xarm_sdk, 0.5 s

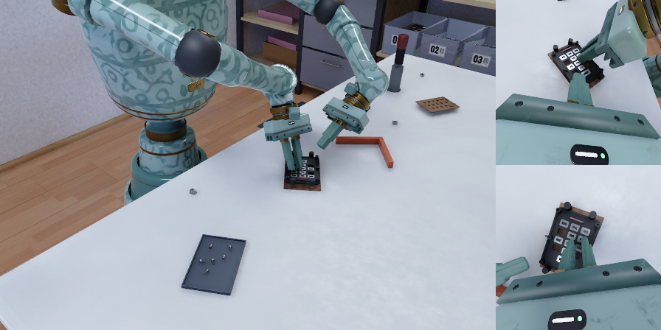R 454 45 792, 42 -16 -89, -36 -93 0, 13. L 478 131 825, -15 -80 -58, -98 18 0, 0. Base. Camera 1016 -773 1446, -55 62 -55, 75 66 0
right.set_servo_cartesian([454.3, 45.4, 792.0, -179.9, -27.1, -21.3])
right.set_gripper_position(101)
left.set_servo_cartesian([478.2, 131.1, 825.1, -179.8, -54.2, -100.6])
left.set_gripper_position(0)
base.move(0.0, 0.0, 0.0)

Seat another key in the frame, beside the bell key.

right.set_servo_cartesian([453.4, 45.2, 801.5, -180.8, -25.8, -19.2])
right.set_gripper_position(125)
base.move(0.0, 0.2, 0.0)
